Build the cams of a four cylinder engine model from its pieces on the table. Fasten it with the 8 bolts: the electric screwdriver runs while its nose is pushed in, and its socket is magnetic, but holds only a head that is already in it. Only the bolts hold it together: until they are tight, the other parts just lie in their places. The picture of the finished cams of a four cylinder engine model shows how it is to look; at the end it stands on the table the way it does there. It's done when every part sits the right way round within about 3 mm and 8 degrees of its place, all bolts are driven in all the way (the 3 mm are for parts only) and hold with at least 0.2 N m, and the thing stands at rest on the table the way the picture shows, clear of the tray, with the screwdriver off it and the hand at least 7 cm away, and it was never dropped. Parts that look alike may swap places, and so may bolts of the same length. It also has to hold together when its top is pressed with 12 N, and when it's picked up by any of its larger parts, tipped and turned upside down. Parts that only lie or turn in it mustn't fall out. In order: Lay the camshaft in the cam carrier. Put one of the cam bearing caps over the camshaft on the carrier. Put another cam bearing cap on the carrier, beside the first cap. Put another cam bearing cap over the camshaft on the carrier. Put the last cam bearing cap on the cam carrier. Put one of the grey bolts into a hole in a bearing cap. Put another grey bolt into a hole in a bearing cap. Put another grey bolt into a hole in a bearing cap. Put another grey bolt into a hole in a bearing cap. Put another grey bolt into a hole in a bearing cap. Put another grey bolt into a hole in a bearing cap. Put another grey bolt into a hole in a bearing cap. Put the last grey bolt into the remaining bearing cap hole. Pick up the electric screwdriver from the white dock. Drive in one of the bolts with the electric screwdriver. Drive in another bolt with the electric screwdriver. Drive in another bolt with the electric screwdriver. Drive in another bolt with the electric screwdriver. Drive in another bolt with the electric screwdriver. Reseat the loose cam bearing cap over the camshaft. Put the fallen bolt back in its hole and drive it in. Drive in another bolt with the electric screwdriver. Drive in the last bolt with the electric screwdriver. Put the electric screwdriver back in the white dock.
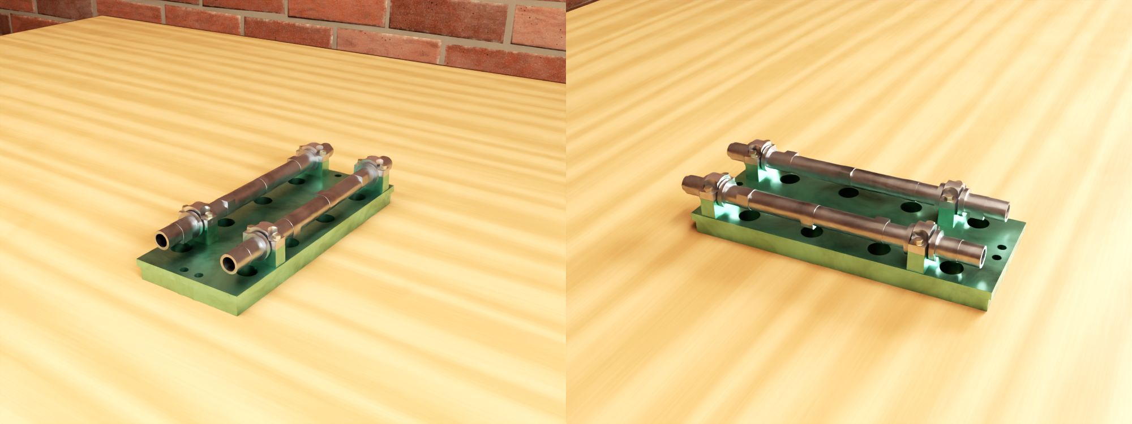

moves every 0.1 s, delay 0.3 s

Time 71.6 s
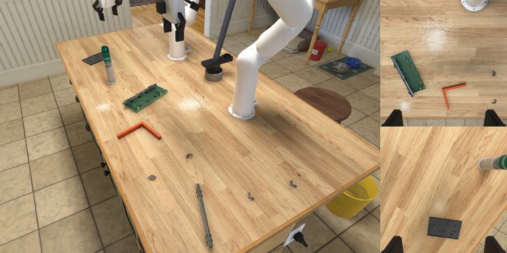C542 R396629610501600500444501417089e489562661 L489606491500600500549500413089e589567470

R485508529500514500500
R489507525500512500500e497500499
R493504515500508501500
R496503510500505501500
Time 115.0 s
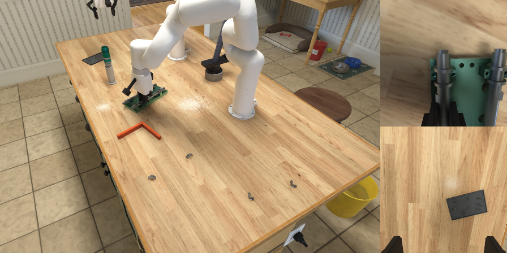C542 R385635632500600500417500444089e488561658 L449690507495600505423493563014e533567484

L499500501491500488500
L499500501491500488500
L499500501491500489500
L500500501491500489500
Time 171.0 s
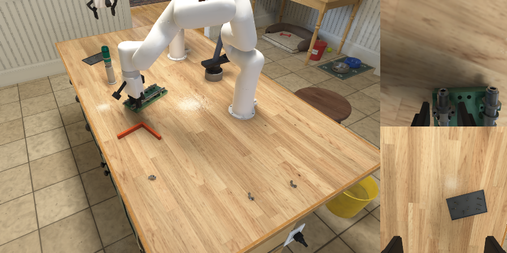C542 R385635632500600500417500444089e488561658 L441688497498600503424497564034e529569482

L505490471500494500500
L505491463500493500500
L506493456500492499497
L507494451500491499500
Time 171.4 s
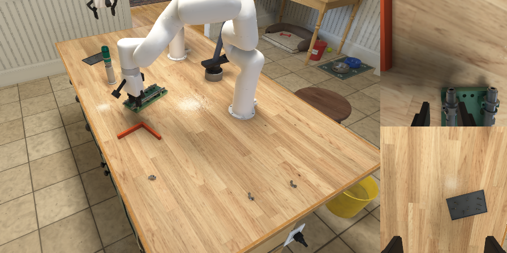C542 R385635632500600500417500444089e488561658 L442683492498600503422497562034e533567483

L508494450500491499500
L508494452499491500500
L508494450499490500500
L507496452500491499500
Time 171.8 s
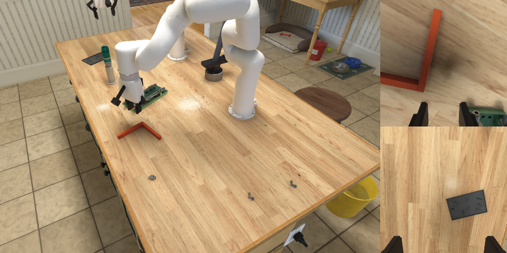C542 R385635632500600500417500444089e488561658 L444680474498600503415497552038e537566481

L507496452500491499500
L507495450500491500500
L508495449499491500506
L508495452499491499500
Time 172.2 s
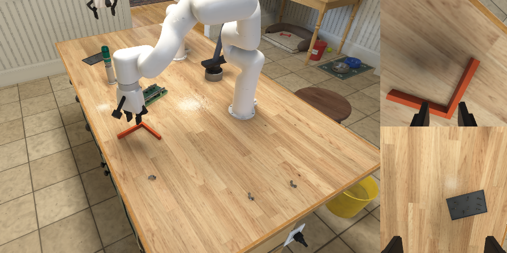C542 R385635632500600500417500444089e488561658 L447677452499600502408498540035e538566477

L507494452500491499500
L509494450500490499496
L508495453500491500500e498509481
L506497456500491500500
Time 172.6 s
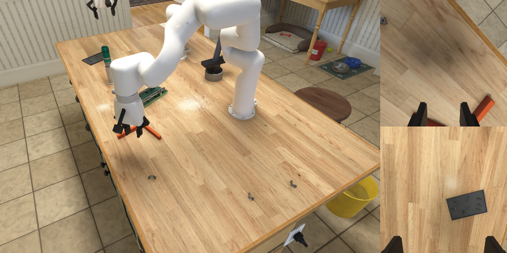C542 R385635632500600500417500444089e488561658 L450675431499600501404499527042e537568472

L507501460500492499500
L504505468500494499500
L504507476499496500500
L503508484499497500500
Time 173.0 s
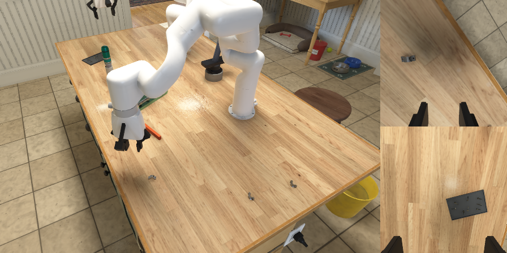C542 R385635632500600500417500444089e488561658 L454673409500600501401500512038e536572464

L500507493
L501507498
hold
L500502501
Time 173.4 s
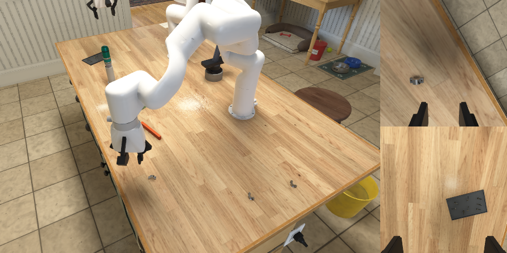C542 R385635632500600500417500444089e488561658 L455676398500600501400500506038e534576459

hold
hold
hold
hold
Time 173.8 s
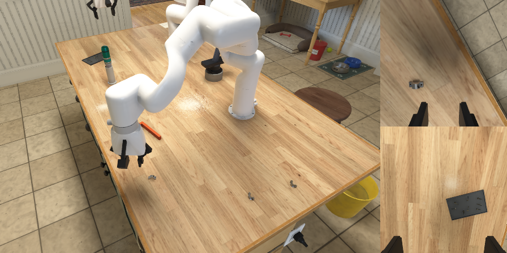C542 R385635632500600500417500444089e488561658 L455677398501600500400500505038e533577458

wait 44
L501501500
L503503500
L507505499
L511508499
L515511499
L518514500
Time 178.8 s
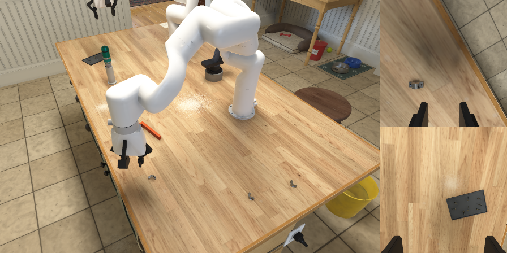C542 R385635632500600500417500444089e488561658 L456678398501600501400501505038e534577458

L519514498500500501500
L518516499
L514516500
L510515500
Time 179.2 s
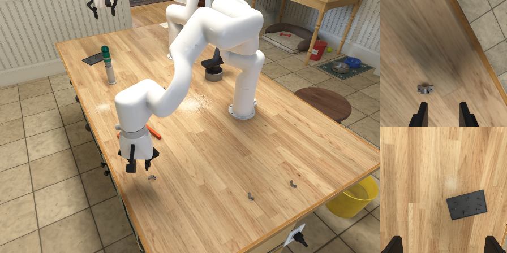C542 R385635632500600500417500444089e488561658 L462683397501600500400501505038e536576458

L507515499
L503515501
L501512501
L500508500
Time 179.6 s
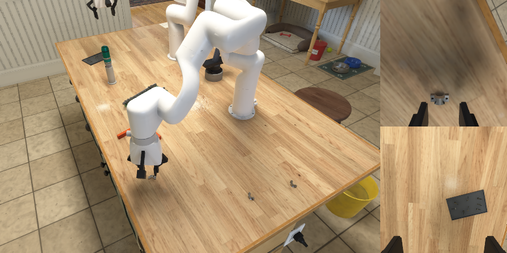C542 R385635632500600500417500444089e488561658 L468689397500600500400500505038e537575457

L500506500
L500505500
hold
hold
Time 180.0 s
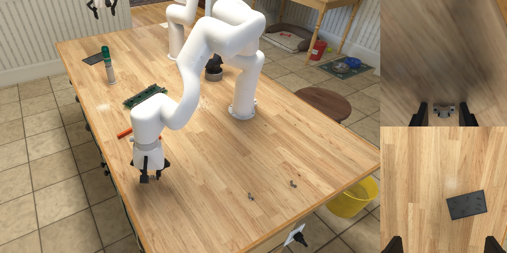C542 R385635632500600500417500444089e488561658 L469694397500600501400500505038e536577456

L499500500500500500462
hold
hold
hold
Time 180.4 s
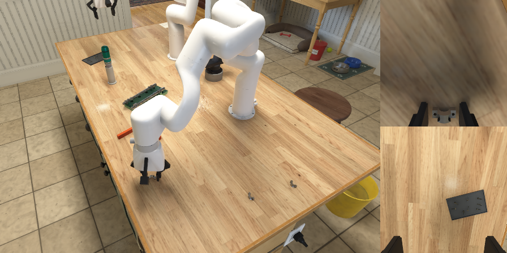C542 R385635632500600500417500444089e488561658 L469696397500600501400500505038e536578455

hold
hold
hold
hold
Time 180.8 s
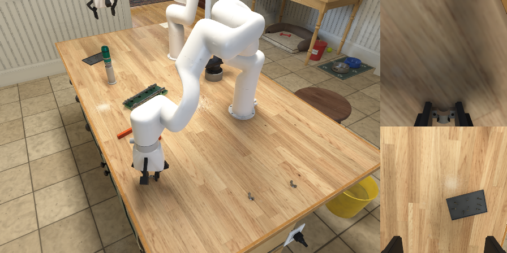C542 R385635632500600500417500444089e488561658 L469696397500600501400500505028e536578455

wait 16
L500499500
L500497500
L500495501
L499493503500501500500
L498492506
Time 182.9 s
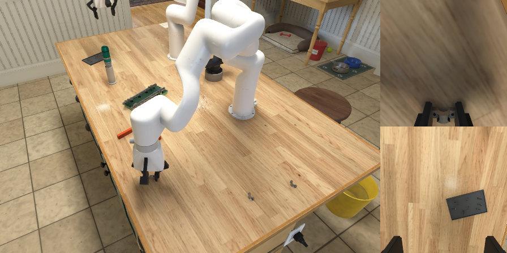C542 R385635632500600500417500444089e488561658 L469696397500600501400500505027e536578455

L495490513500502500500
L492489521500504500500
L489491530500505500500
L487493536500506499500
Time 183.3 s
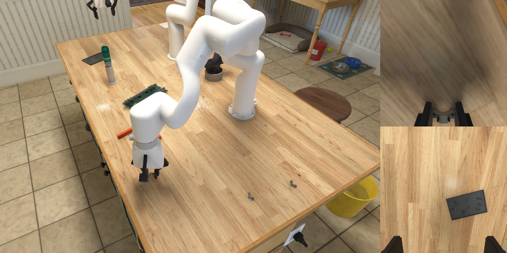C542 R385635632500600500417500444089e488561658 L469693398500600501400500506027e536576457

L484495543500507499500
L483495544500507500500e501493513
L483496544500507500500
L482495544500507500500
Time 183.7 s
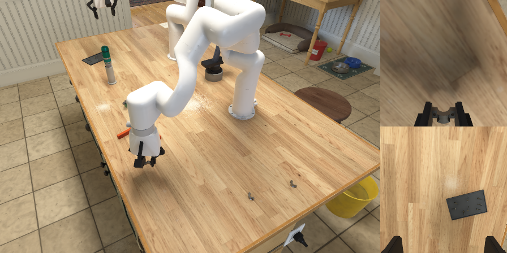C542 R385635632500600500417500444089e488561658 L464689411500600501401500514027e537572463

L481495546501508500500
L483496544501507500500
L483495544500507500500
L483494544500507500500
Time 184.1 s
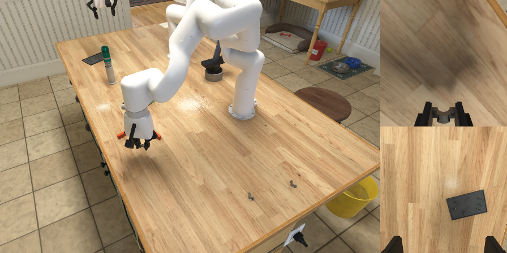C542 R385635632500600500417500444089e488561658 L457687430500600500403500524027e537569469

L482494545500508500500
L483495543500507500500
L483495545500507500500
L483495546500508500500
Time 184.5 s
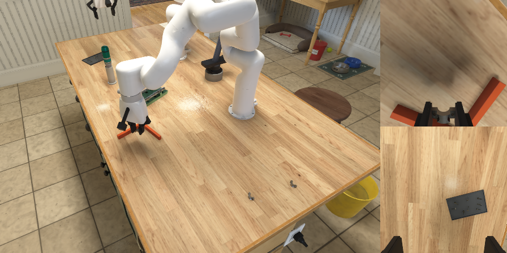C542 R385635632500600500417500444089e488561658 L450685450500600501406500535027e536568475

L482496546500508500500
L482496545500507500500
L483496545500507500500e490505504
L484495544500507500500
